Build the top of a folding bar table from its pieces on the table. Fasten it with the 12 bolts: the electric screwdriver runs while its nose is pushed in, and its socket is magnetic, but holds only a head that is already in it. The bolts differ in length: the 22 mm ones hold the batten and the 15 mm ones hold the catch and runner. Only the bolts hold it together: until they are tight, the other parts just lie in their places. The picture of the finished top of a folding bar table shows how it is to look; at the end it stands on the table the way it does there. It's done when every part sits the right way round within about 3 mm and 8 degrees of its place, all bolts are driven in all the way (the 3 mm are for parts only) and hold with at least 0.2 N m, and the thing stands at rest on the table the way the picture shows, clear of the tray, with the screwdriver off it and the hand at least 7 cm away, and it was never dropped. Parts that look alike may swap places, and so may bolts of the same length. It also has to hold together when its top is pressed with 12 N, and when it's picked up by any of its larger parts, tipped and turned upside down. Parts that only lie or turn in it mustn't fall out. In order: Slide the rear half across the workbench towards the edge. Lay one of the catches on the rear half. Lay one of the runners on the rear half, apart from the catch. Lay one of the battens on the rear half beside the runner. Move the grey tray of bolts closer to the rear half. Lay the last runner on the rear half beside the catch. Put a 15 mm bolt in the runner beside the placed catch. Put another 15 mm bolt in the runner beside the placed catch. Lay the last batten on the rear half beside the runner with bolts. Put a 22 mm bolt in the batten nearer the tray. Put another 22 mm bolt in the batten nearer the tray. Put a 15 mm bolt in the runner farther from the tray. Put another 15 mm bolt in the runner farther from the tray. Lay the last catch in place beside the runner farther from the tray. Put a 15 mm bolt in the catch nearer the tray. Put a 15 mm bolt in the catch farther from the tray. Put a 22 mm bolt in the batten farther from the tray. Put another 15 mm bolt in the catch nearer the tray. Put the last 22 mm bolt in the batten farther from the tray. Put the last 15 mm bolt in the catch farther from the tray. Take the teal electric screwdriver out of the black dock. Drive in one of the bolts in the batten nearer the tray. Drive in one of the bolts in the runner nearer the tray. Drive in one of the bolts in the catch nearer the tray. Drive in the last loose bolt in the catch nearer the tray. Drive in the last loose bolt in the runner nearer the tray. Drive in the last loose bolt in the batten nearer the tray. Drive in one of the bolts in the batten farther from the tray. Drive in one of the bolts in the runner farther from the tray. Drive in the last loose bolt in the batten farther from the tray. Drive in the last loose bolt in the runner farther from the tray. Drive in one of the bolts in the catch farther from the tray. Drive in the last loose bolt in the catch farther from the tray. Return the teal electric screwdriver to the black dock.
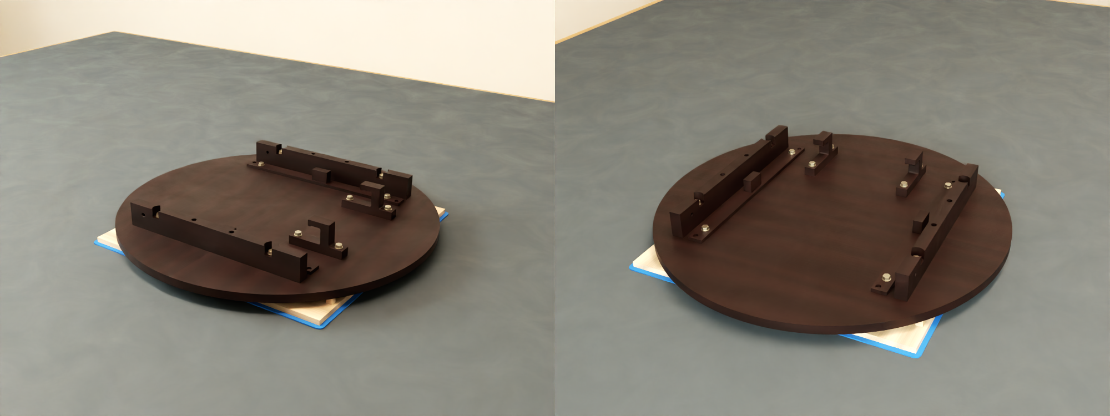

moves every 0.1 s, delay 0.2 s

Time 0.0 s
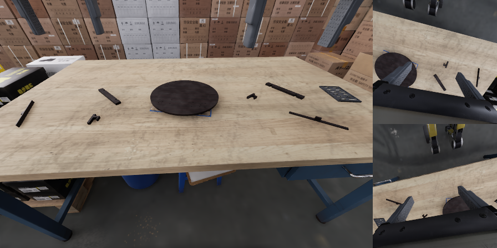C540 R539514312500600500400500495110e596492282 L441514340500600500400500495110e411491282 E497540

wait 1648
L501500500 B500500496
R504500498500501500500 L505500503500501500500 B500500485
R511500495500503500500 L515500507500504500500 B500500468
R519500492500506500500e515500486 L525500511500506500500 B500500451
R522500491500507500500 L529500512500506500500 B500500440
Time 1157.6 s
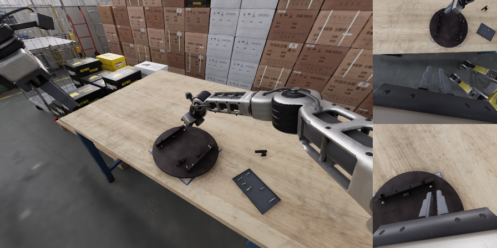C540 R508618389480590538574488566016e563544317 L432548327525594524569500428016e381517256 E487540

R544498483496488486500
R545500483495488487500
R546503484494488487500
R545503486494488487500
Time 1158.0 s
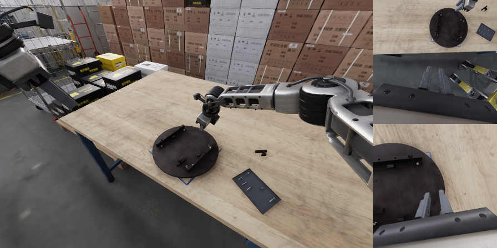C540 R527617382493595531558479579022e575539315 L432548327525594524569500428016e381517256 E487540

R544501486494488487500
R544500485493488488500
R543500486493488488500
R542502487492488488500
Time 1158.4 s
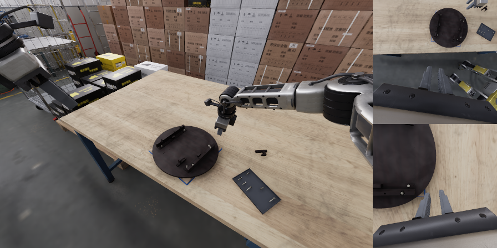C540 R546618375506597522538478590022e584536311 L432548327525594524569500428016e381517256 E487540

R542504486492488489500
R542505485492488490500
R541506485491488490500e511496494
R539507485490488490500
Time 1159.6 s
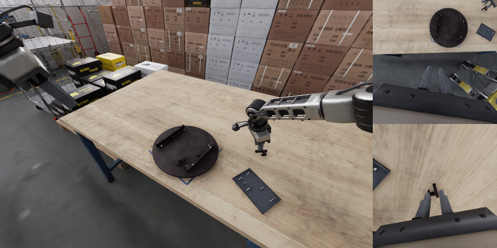C540 R584628361534594502495500600022e594538306 L432547327525594524569500428016e381517256 E487540

hold
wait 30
R500503501
R500507501
R500511500
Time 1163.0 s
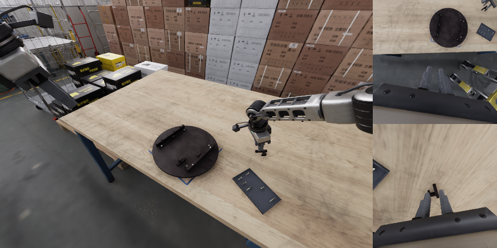C540 R584628361534594502496500600022e594538306 L432547327525594524569500428016e381517256 E487540

R501513500500499499500
R501512500
R501510500
R501506501
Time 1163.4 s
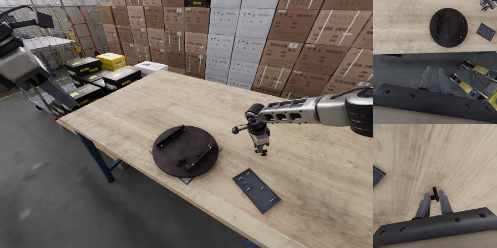C540 R584633361535594502495500600022e592541307 L432547327525594524569500428016e381517256 E487540

R500504500
hold
hold
R500500500500500500491
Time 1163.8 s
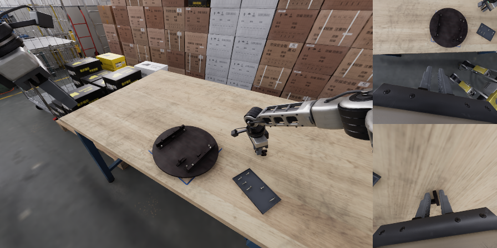C540 R585636361535594502495500600022e591542307 L432547327525594524569500428016e381517256 E487540

hold
R500500500500500500494
hold
R500500500500500500497
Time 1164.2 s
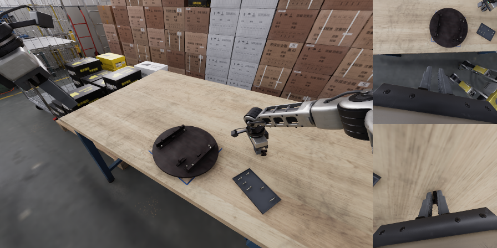C540 R585636361535594502495500600007e591542307 L432547327525594524569500428016e381517256 E487540

hold
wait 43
R500496500 L502499500
R500491500500501501500 L506498500500498499500
R499485500500503502500 L515497500500496497500
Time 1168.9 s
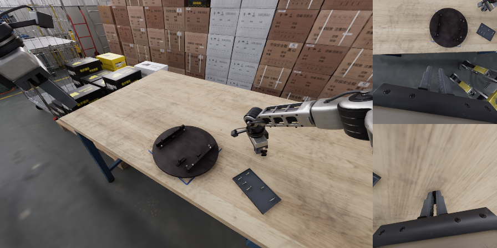C540 R585636361535594502495500600008e591542307 L432547327525594524569500428016e381517256 E487540

R498481500500506504500 L524497501499494495500
R497476500499509507500 L534500502498491492500
R496474499499512510500 L542505502498488490508
R495473499499514511500 L549507502498487489500e510497515
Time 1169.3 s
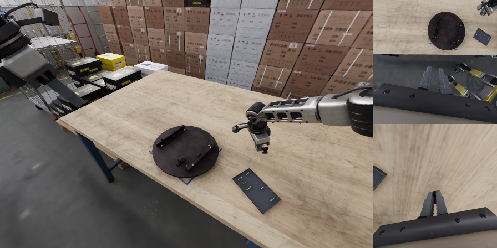C540 R584629361530595500501500600008e595538305 L440546327528593525574495433016e383516259 E487540

R494473499498515511500 L553506502497486489500
R493474499498516511500 L553506503496486488500
R491474498497515511500 L551509504496487487500
R488474496496515510500 L549510505496487487500
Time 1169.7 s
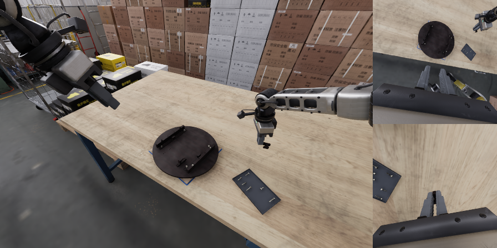C540 R581618361514599494522503597008e599534303 L462550328537589527584480449024e389516267 E487540

R485475495496515510500 L548511505495487488500
R483476494495515510500 L548512505495487488500
R481477493494515510500 L548512505495487487500
R479479493494515509500 L546513505494488487500e522505519
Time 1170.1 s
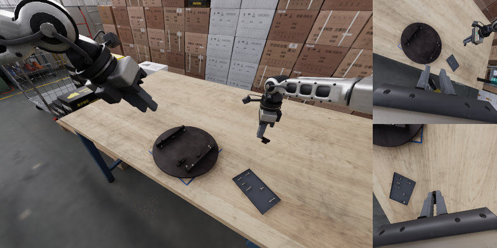C540 R576606359496599488542513590008e602532301 L483554330548583529587461468024e398518276 E487540

R478482493494515509500 L544516506494489488500
R477484492493515509500 L540518508495490489500
R476485491492514509500 L535519510495491490500
R474485492492514509500 L526518510496494493500
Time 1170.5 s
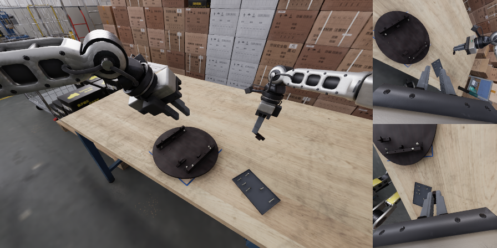C540 R567599356479596482559528576008e603531300 L503561332557576531582444487024e408523284 E487540

R473485492491514509500 L518516508498496496500
R473486491491514508500 L511512505
R472486491490513508500 L507507504
R473488491490513508500 L503504502
